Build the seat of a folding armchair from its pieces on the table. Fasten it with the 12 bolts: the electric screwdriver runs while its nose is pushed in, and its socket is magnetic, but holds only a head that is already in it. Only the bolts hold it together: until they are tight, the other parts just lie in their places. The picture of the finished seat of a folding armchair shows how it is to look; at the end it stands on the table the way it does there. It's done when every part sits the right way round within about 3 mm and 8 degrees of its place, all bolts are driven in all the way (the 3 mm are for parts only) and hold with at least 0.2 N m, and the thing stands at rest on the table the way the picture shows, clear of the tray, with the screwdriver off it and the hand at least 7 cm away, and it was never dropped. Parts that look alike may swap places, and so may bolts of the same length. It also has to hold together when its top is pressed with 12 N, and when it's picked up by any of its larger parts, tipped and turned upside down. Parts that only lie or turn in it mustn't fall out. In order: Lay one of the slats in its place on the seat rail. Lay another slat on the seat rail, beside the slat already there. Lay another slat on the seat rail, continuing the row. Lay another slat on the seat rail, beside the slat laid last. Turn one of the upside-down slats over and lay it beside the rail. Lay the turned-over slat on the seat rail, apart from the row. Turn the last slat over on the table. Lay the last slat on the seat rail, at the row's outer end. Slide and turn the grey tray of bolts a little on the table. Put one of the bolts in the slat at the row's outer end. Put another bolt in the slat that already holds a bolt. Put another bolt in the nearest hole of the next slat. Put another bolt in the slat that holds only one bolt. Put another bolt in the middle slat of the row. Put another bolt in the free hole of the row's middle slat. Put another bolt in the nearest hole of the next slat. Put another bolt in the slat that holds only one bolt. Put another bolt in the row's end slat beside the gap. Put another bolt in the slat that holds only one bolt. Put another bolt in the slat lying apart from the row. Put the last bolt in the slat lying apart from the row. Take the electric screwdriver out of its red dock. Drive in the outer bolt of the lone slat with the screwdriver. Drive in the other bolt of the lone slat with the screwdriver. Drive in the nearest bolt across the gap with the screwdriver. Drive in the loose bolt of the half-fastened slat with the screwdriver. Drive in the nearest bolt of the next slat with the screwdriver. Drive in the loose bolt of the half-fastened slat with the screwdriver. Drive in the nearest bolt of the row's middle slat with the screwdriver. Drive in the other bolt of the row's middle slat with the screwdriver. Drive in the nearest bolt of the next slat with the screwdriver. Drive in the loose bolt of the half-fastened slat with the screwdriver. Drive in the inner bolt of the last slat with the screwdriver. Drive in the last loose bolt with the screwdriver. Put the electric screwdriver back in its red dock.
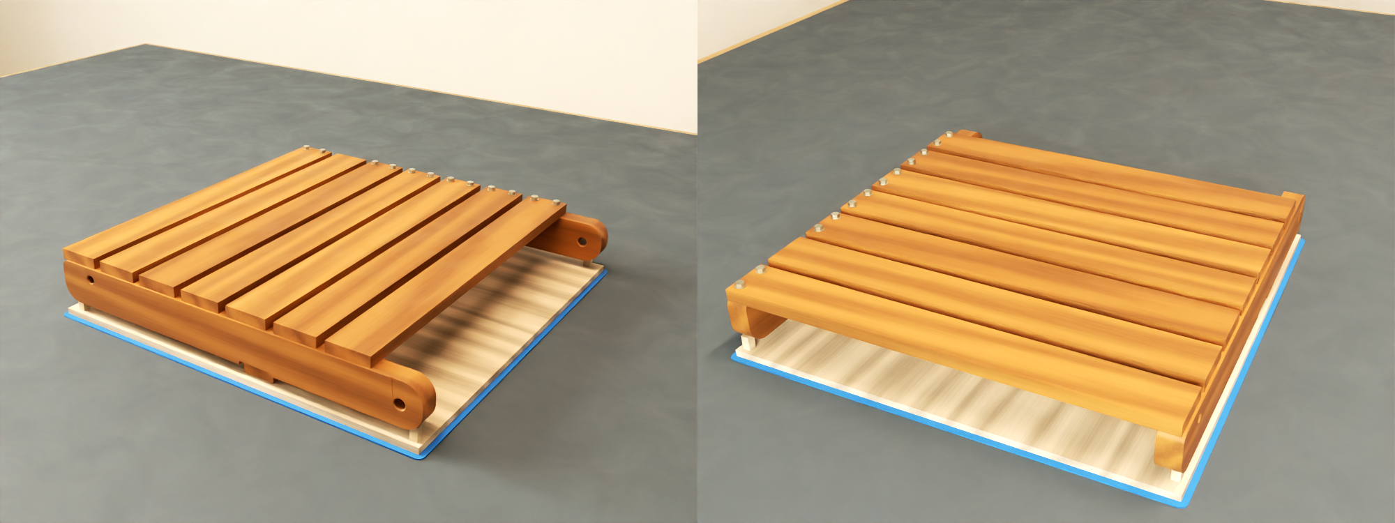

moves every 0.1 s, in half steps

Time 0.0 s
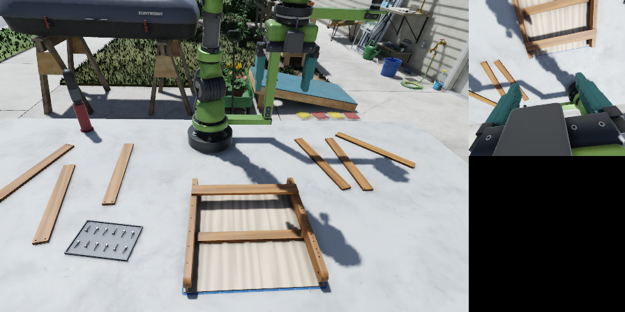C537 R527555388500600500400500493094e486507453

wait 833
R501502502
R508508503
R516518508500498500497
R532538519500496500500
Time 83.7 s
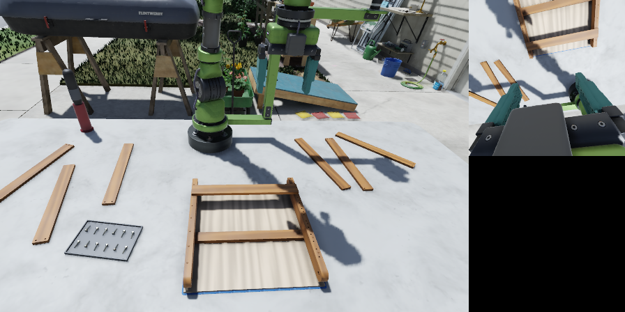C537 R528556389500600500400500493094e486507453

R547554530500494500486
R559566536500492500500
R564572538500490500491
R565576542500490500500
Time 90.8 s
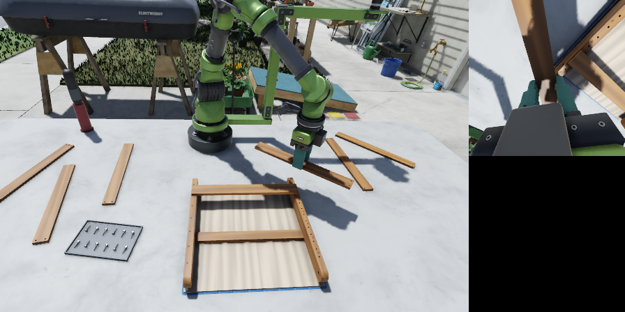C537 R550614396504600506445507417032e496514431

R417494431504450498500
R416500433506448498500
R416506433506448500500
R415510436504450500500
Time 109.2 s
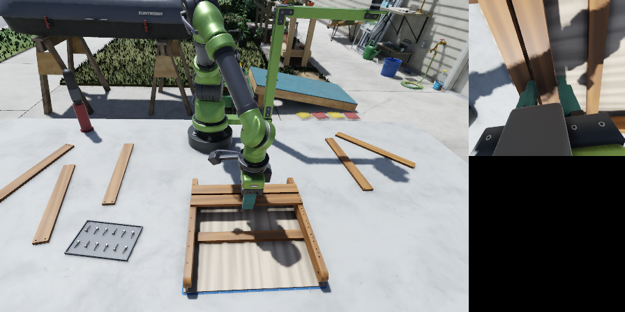C537 R512625371498599514506514401038e480521415

R500496500
R500486500
R491476499500504500500
R474474500499510498500
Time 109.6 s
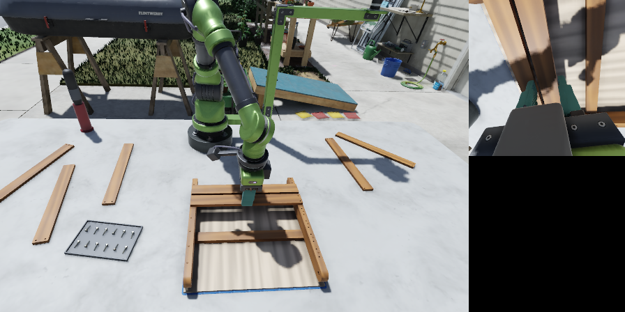C537 R511622371499599514504514401038e480520417

R451478503497520499504
R428484509498528501500
R410488512498534501500
R400494516496538500500
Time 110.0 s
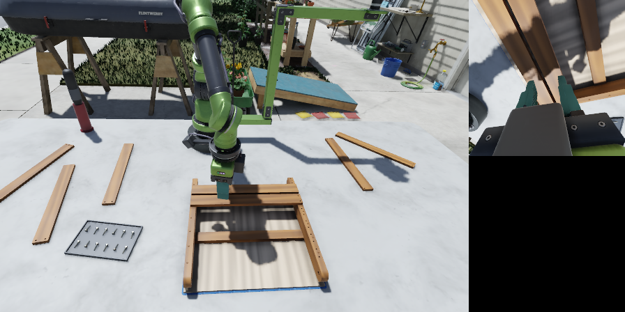C537 R495618373502599512483512402042e476515424

R400498520496540502506
R403498521496540502500
R403500521496540502500
R404504525498540501500
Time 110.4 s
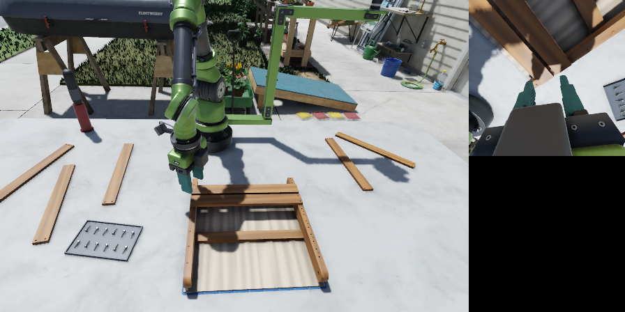C537 R474618377505600508454509412044e471512432

R404508529499538503504
R404512534497538503500
R405514538497540503500
R407512541497540503500
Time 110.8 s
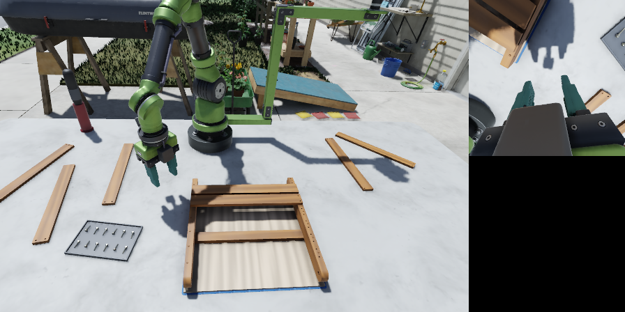C537 R453621385505600504430507428048e468511437

R407510543497538503500
R409512547497538503500
R412514548499540503505
R415514551500540504500
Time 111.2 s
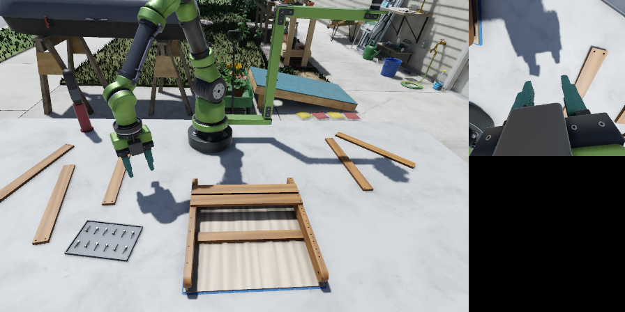C537 R434624395504600501413504452048e464511439

R416516553500540504500
R417522556500540504500
R423526554500536504500
R438530550499532503497e474512489
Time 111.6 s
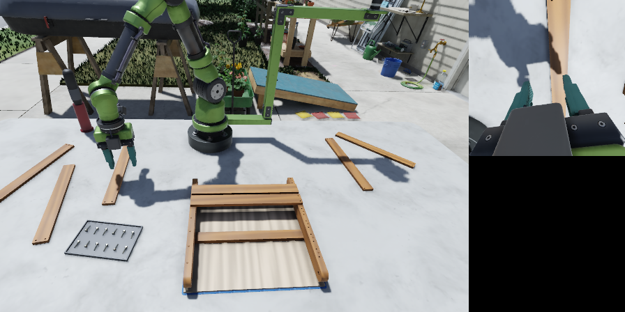C537 R417629406502600500402502478053e457513440

R457530537499524503500
R476526521499514503500
R489520509501506502500
hold
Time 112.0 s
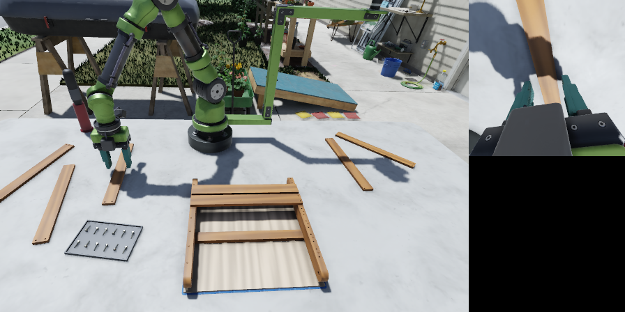C537 R412634411501600500401501487050e453515437

R500502500
hold
R500500500
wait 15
R500504500500500500497
R499510498
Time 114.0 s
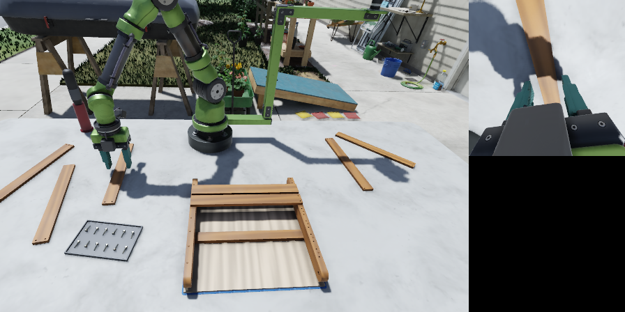C537 R412634411500600500401500487050e453516437

R499516498500500500504
R499518498
R501514497
hold
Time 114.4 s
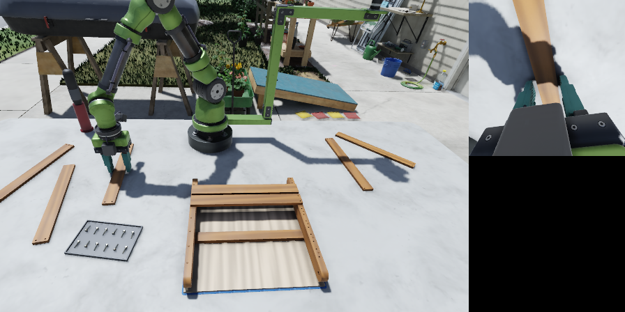C537 R412637410500600500401500487044e451517435

R500502500
R500500500500500500460
R500500500500500500460
R500500500500500500490
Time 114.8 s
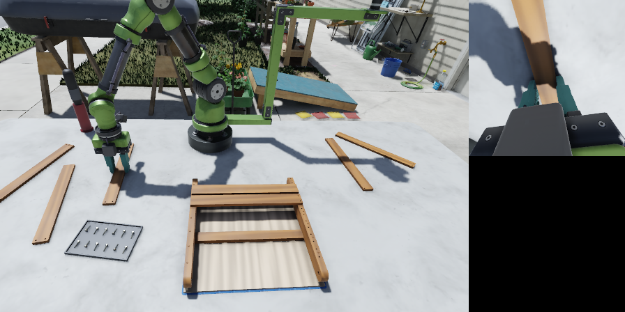C537 R412638410500600500401500487032e451517435

R500500500500500500490
R500500500500500500490
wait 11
R500492500
R502482499
R509466490
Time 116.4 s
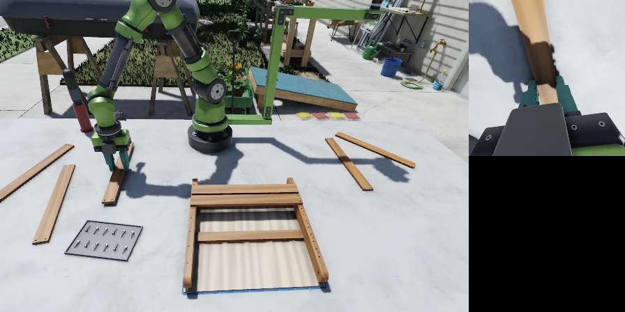C537 R413635410500600500401500487032e452516436

R523448477500496500500
R538440462500488500500
R557446450501478497500
R571454442500468496500
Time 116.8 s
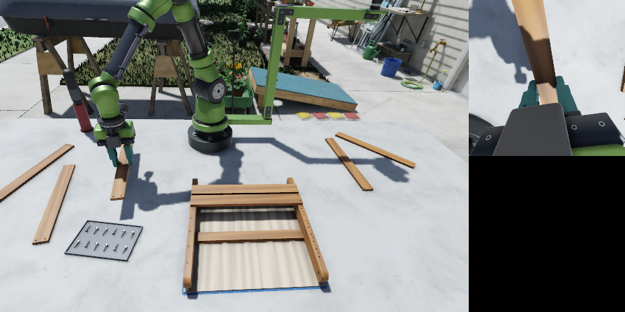C537 R423623401501600500403501475032e461512439

R577462440500462496500
R581468440502458495500
R584474443502456495500
R587480444502456495500
